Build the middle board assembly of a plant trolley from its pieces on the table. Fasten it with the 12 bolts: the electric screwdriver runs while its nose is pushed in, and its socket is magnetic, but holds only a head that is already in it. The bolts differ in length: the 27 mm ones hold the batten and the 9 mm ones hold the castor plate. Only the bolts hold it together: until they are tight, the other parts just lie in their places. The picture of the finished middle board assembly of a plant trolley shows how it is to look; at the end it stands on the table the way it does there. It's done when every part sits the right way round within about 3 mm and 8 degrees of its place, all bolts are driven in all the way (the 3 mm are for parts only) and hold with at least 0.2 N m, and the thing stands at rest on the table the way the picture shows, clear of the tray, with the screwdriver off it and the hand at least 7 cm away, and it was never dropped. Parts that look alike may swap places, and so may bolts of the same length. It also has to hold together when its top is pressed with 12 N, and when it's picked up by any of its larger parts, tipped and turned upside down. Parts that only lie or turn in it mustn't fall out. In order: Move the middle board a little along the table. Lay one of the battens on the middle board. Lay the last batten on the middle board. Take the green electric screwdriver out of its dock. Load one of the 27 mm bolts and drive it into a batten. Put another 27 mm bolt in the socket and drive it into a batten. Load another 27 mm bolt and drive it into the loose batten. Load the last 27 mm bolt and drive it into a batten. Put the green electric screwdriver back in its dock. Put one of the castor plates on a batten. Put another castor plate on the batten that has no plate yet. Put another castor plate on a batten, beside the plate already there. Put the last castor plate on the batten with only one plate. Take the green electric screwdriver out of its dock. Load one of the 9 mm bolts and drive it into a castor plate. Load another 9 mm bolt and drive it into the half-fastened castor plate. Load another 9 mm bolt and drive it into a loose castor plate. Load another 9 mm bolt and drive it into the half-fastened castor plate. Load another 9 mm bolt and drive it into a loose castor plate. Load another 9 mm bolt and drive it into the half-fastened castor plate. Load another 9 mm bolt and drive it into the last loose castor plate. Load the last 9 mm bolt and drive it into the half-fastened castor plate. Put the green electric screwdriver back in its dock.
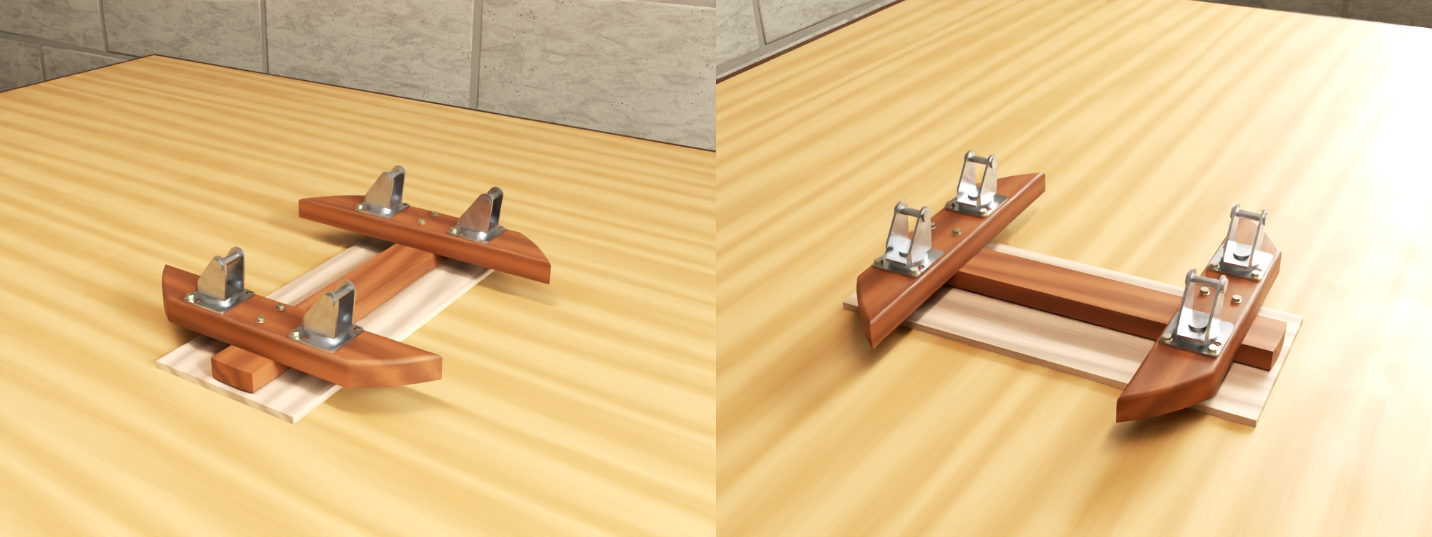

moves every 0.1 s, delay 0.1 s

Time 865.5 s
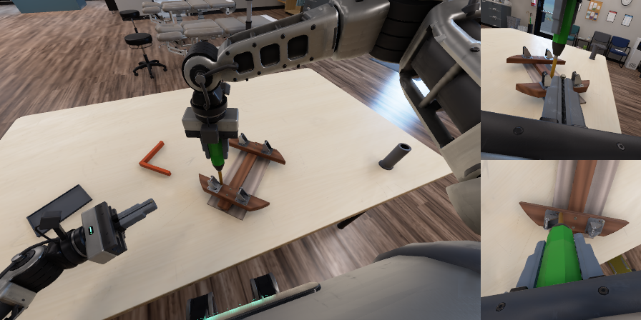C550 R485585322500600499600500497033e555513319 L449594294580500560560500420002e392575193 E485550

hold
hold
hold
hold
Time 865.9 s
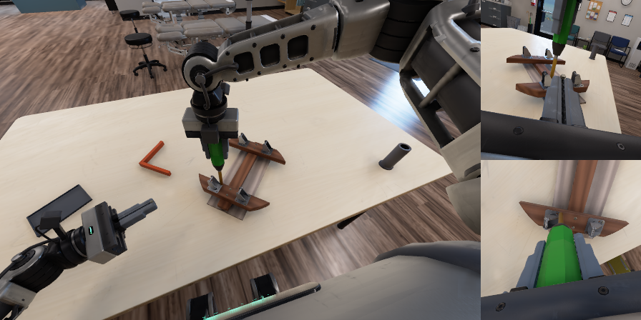C550 R485585322500600500600500497033e555513319 L449594294580500560560500420002e392575193 E485550

hold
hold
hold
hold
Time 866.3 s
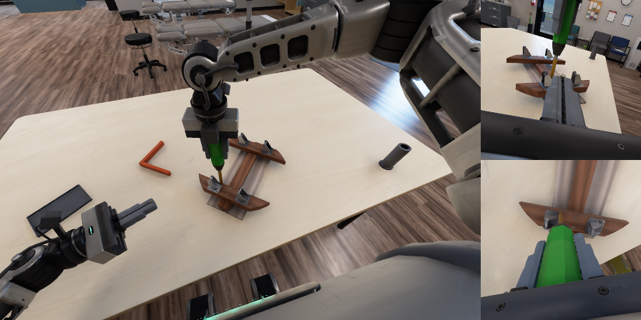C550 R485585322500600499600500497033e555513319 L449594294580500560560500420002e392575193 E485550

hold
hold
hold
hold
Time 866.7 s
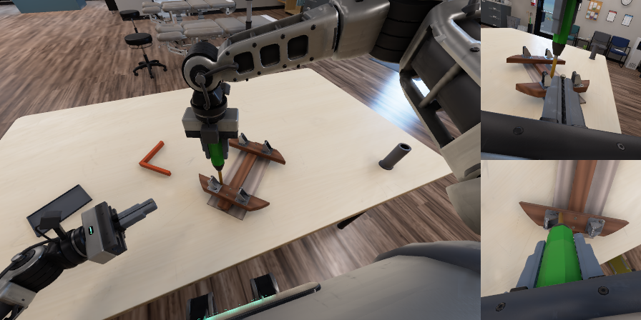C550 R485585322500600499600500497033e555513319 L449594294580500560560500420002e392575193 E485550

hold
hold
hold
hold
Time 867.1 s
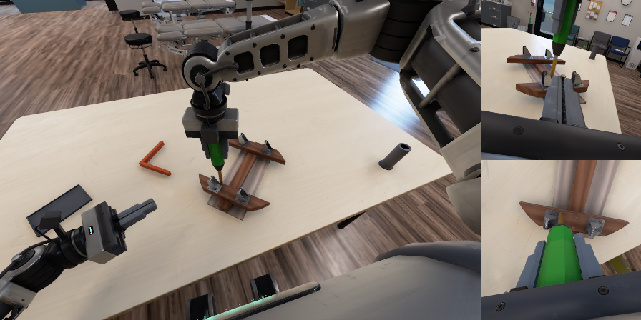C550 R485585322500600499600500497033e555513319 L449594294580500560560500420002e392575193 E485550

hold
hold
hold
hold
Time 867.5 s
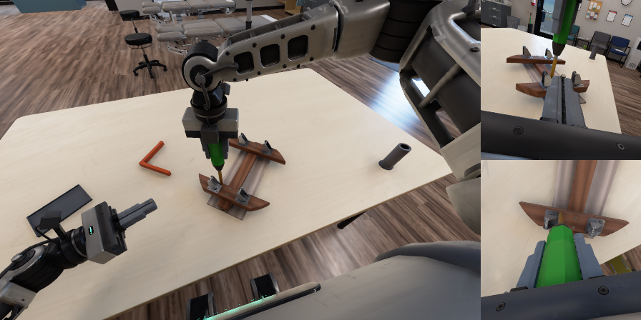C550 R485585322500600499600500497033e555513319 L449594294580500560560500420002e392575193 E485550

R500505500
hold
hold
hold
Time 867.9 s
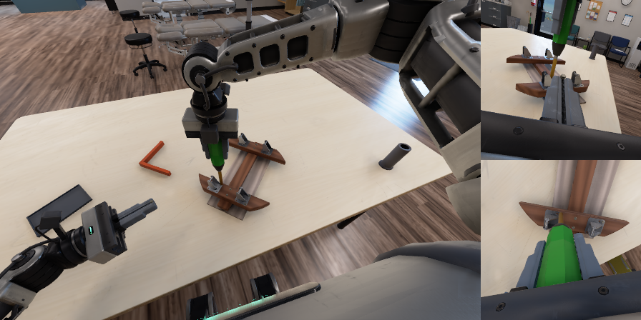C550 R485585322500600499600500497033e555513319 L449594294580500560560500420002e392575193 E485550

R501505500
hold
hold
hold
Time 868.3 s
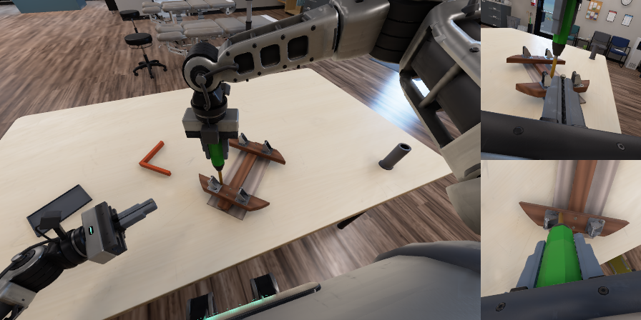C550 R485585322500600500600500497033e555513319 L449594294580500560560500420002e392575193 E485550

hold
R500505500
hold
hold
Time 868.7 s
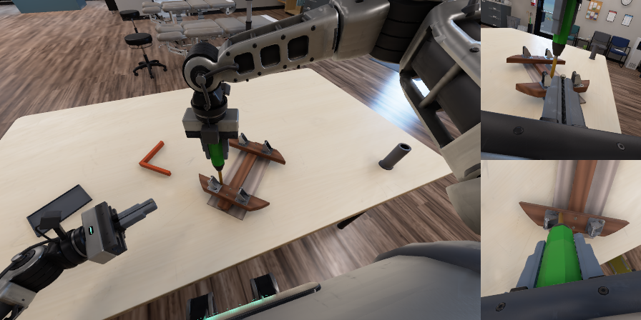C550 R485585322500600499600500497033e555513319 L450594294580500560560500420002e392575193 E485550

hold
hold
hold
hold
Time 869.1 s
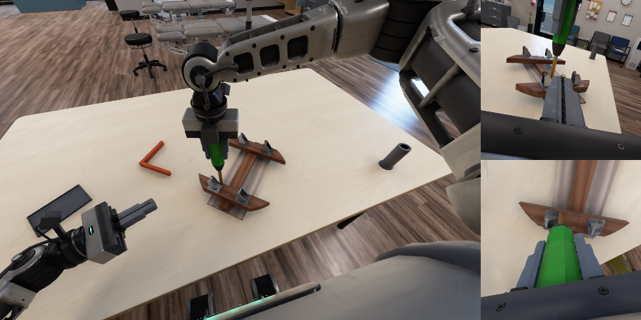C550 R485585322500600499600500497033e555513319 L449594294580500560560500420002e392575193 E485550

hold
hold
hold
hold
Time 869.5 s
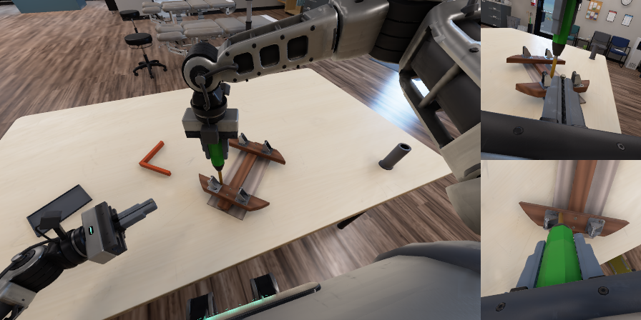C550 R485585322500600500600500497033e555513319 L449594294580500560560500420002e392575193 E485550

hold
hold
hold
hold
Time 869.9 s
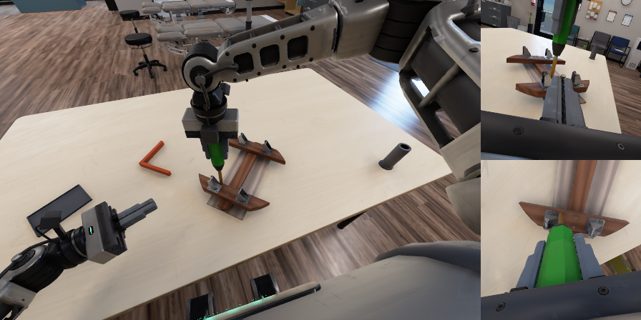C550 R485585322500600500600500497033e555513319 L449594294580500560560500420002e392575193 E485550

hold
hold
hold
hold
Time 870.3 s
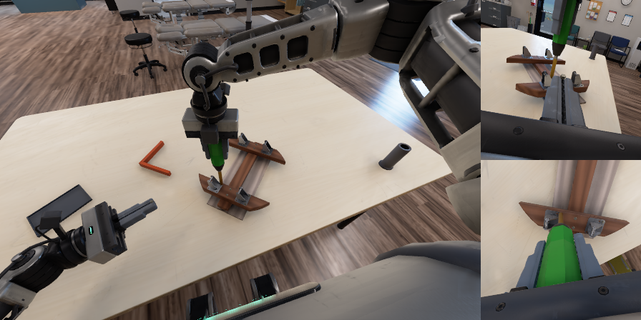C550 R485585322500600500600500497033e555513319 L449594294580500560560500420002e392575193 E485550

hold
hold
hold
hold
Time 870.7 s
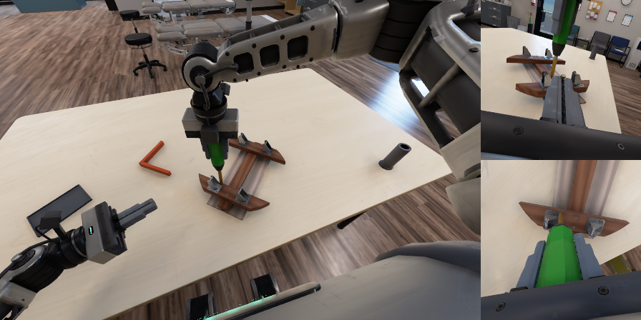C550 R485585322500600500600500497033e555513319 L449594294580500560560500420002e392575193 E485550

hold
hold
hold
hold
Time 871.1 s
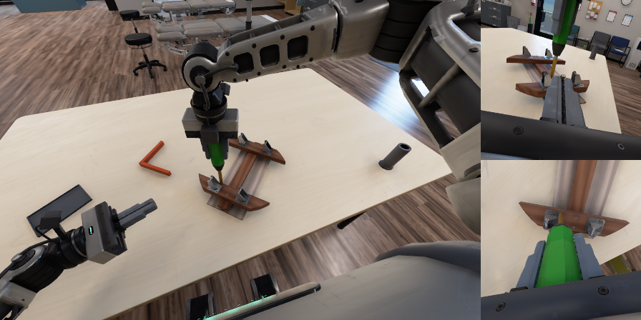C550 R485585322500600500600500497033e555513319 L449594294580500560560500420002e392575193 E485550

hold
hold
hold
hold
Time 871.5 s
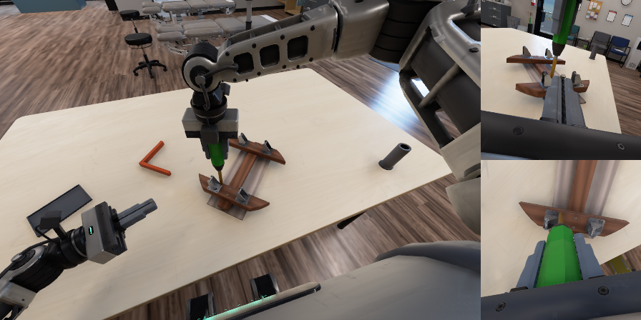C550 R485585322500600500600500497033e555513319 L449594294580500560560500420002e392575193 E485550

hold
hold
hold
hold
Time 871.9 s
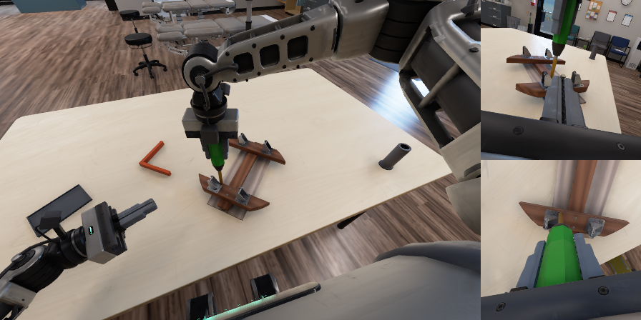C550 R485585322500600500600500497033e555513319 L449594294580500560560500420002e392575193 E485550

hold
R500503500500499500500
R500499500500497500500
R504498498502496503500
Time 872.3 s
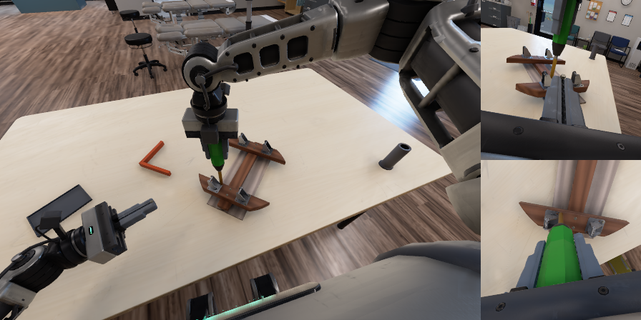C550 R485585322500600500600500498033e555513319 L449594294580500560560500420002e392575193 E485550

R510500495505498508500
R515502492508500512500
R517503490509500514500
R518504490510500515500
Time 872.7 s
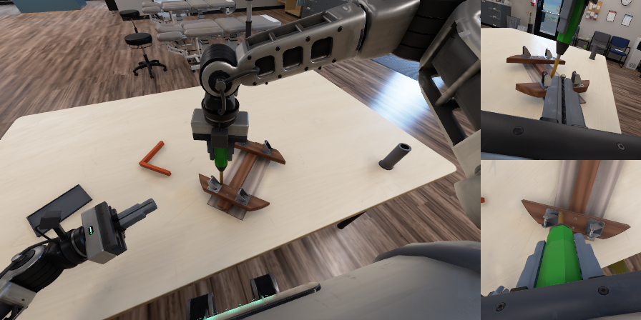C550 R489585319486599508599513501033e569512317 L450594294580500560560500420002e392575193 E485550

R519505490510500515500
R515502492507500512500e534506489
R509497495504500508500
R504494497502500503500
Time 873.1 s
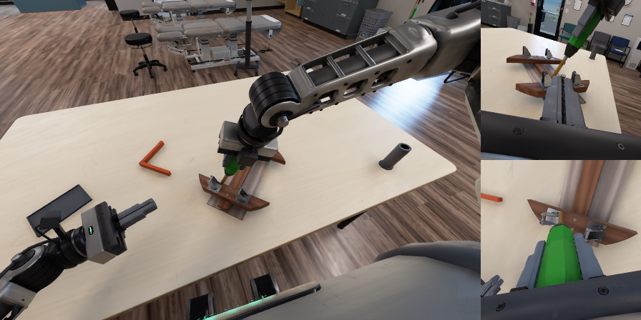C550 R496586315467592520594533504033e584515313 L449594294580500560560500420002e392574193 E485550

hold
R500498500
hold
hold
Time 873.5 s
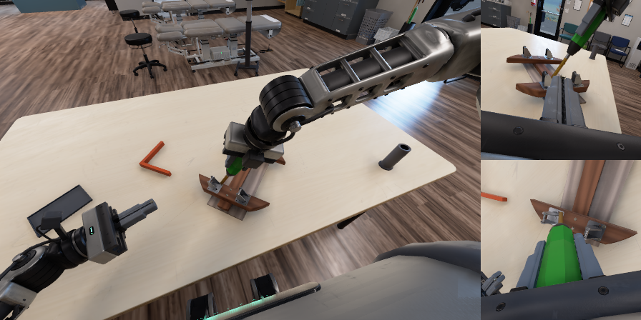C550 R497585315466592521594534505033e584515312 L449595294580500560560500420002e392575193 E485550

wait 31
R500498500
R498495501500500499500
R496490503498500497500
R494483504497500495500
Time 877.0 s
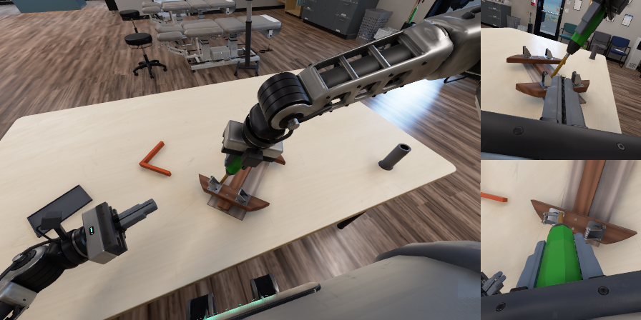C550 R496584315468593519595532505033e583514313 L449595294580500560560500420002e392575193 E485550

R491478505496500493500
R487474503495500491500
R482472500494500491500e467478503
R476472494495499492500
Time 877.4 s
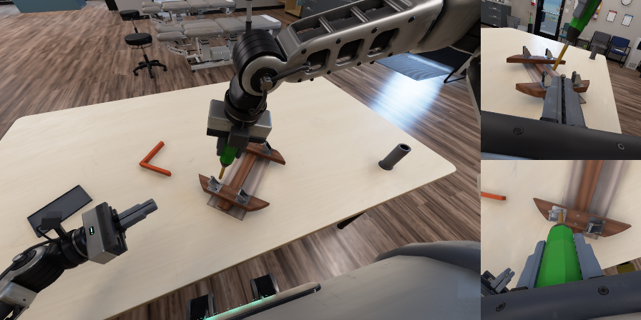C550 R490573317480597512598520502033e572506314 L449595294580500560560500420002e392575193 E485550

R471474488496499493500
R466476482497498494500
R464477479497498494500
R463477478497498494500
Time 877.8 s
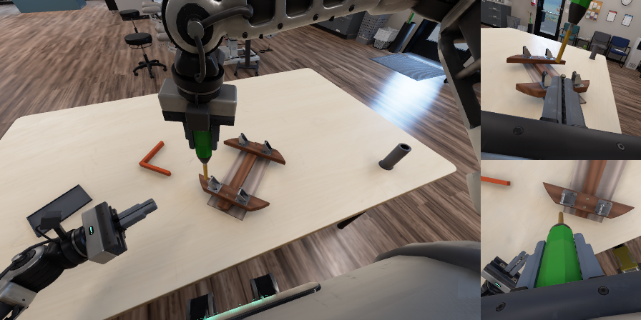C551 R476563310490599506599510504033e553499314 L450594294580500560560500420002e392575193 E485550

R462478478497498495500
R462479478497498495500
R464481478497499496500
R466488478498499497500
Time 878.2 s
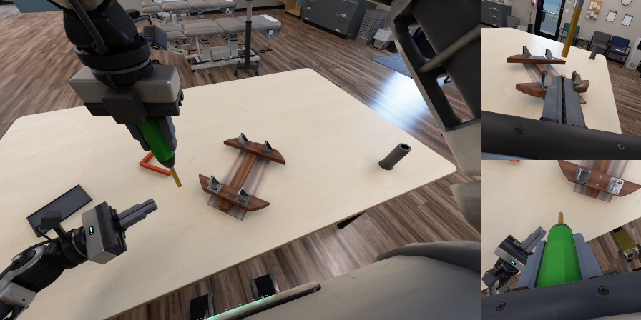C550 R460554300498600501600502506033e533495309 L449594294580500560560499420002e392575193 E485550

R471493480499499498500
R477497483
R483500487500500500500
R490502492
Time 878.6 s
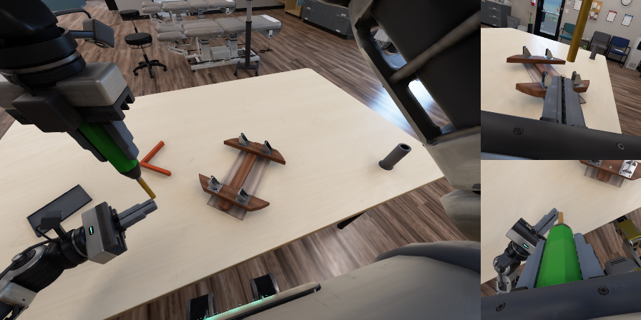C550 R450553292500600500600500507033e521496304 L450594294580500560560500420002e392575193 E485550

R495502496
hold
hold
hold
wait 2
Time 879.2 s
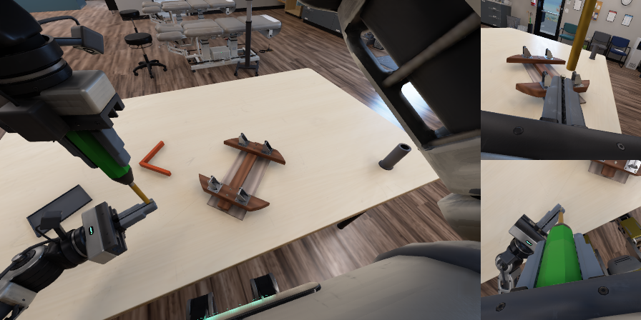C550 R449554291500600500600500507033e520496304 L450594294580500560560500420002e392575193 E485550

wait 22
R500499500
R500500501
R501502503
R501503504
R501504504
R500503503
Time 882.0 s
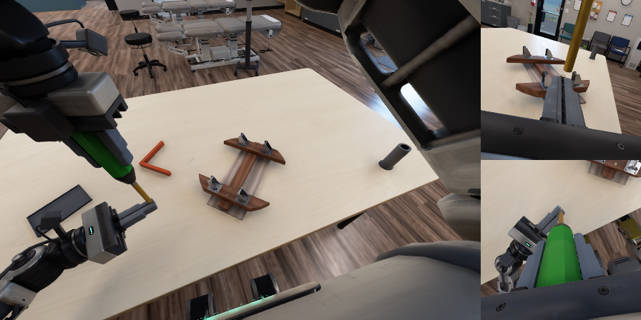C550 R449555293500600500600500507033e520497305 L450594294580500560560500420002e392575193 E485550

R500503501
hold
R500501500
R500500501
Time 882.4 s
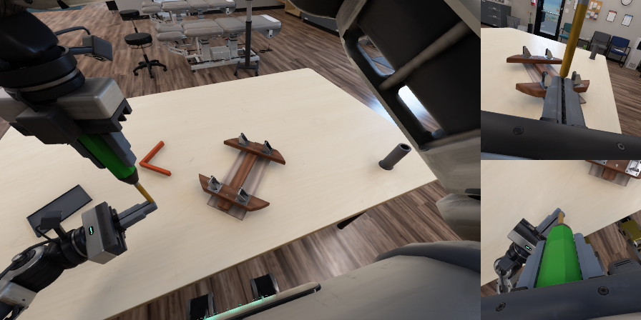C550 R449557293500600500600500507033e520497305 L450594294580500560560500420002e392575193 E485550

L500499500
R500500500
R500500499
R501500500 L500499500501500500500
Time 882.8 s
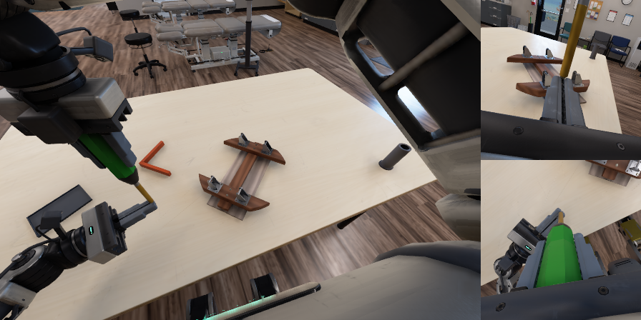C550 R449557293500600500600500507033e520498305 L449594294580500560560499420002e392575193 E485550

R501501500500503500500
R501502500500512500500
R500503500500521500500
R500503500500526500500
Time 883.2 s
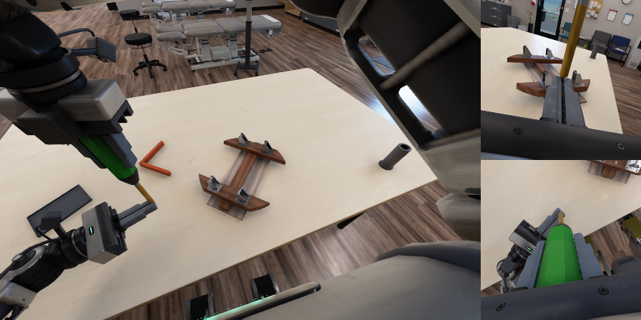C550 R449557293500600500600500500033e520497305 L449595294580500560560500420002e392575193 E485550

R500503500500516499500
R501503500501490499500
R501502500501468500500
R501502500500459500500
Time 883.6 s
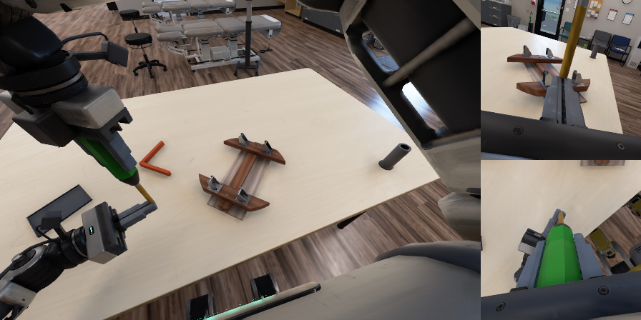C550 R449558293500600500599500484033e520496304 L449595294580501560560500420002e392575193 E485550

R500502500500457499500
R500501500500457500500
R500501500500457500500
R500502500500457500500
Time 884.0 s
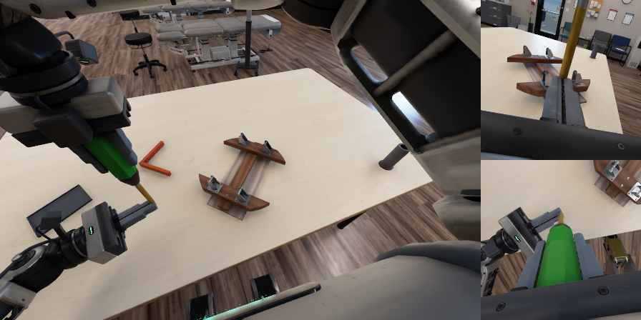C550 R449558293500600500590500543033e520500306 L449595294580501560560500420001e392575193 E485550

R500502500500457500500
R500501500500457500500
R500501500500457500500
R500501500500457500500
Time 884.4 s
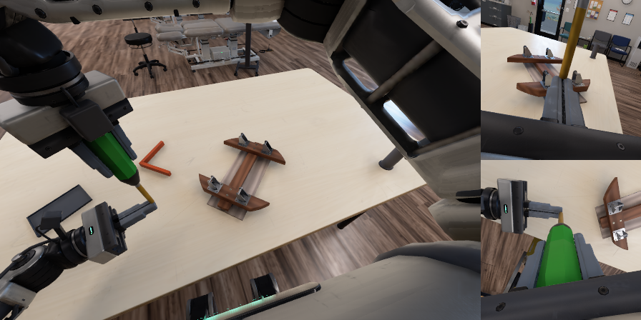C550 R449558293500600500547500588033e520504308 L449595294580500560560500420002e392575193 E485550

R500501500500463500500
R500499500500479500500
R500498499
R500498499
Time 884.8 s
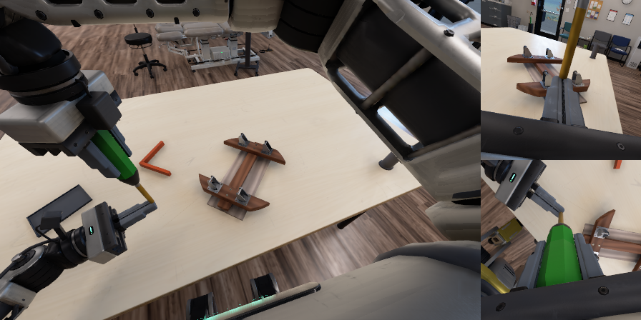C550 R449557293500600500501500600033e520506309 L449594294580500560560500420001e392575193 E485550

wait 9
R500499500
hold
hold
hold
